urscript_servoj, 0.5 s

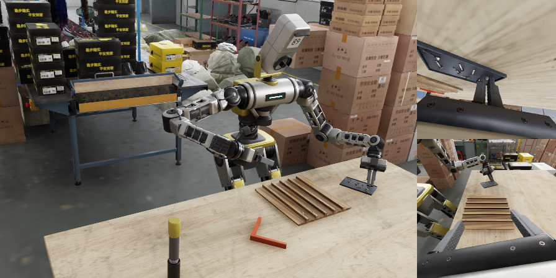R joints 36 80 -36 97 143 -78 85, 390 -282 242, 2 89 -46, 98 8 20, 100. L joints 5 32 12 91 66 -80 121, 460 332 21, 43 -52 -74, 77 64 0, 6. Torso joints 386. Base. Camera 1439 -1162 897, -78 48 -39, 50 86 5
servoj([0.6222, 1.3875, -0.6332, 1.6895, 2.5045, -1.3561, 1.4760]) # right
rq_move(23) # right
servoj([0.0851, 0.5528, 0.2075, 1.5956, 1.1568, -1.3933, 2.1129]) # left
rq_move(242) # left
set_torso([0.386])
set_base([0.000, 0.000, 0.0000])

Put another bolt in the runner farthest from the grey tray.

servoj([0.0464, 0.5868, 0.1612, 1.7989, 1.1722, -1.4232, 1.9602]) # left
rq_move(255) # left
